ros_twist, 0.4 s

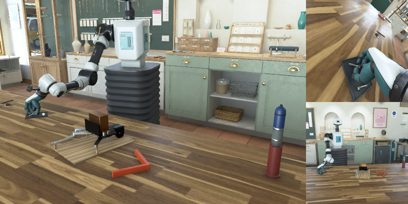R 541 -387 1, 10 -2 -99, -16 -99 0, 5, tips 18 32 107, 18 61 108, 7 43 74, -10 40 66, -22 39 59. Base. Camera 1705 667 474, -92 -28 -27, -29 96 0

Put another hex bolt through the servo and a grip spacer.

twist: {linear: {x: 0.007, y: 0.002, z: 0.001}, angular: {x: 0.00, y: 0.00, z: 0.33}}
gripper: {position: 0.005}
thumb: {thumb_x: 0.000, thumb_y: 0.000, thumb_z: 0.000}
index: {index_x: 0.000, index_y: 0.000, index_z: 0.000}
middle: {middle_x: 0.000, middle_y: 0.000, middle_z: 0.000}
ring: {ring_x: 0.000, ring_y: 0.000, ring_z: 0.000}
little: {little_x: 0.000, little_y: 0.000, little_z: 0.000}
cmd_vel: {linear: {x: 0.000, y: 0.000}, angular: {z: 0.000}}
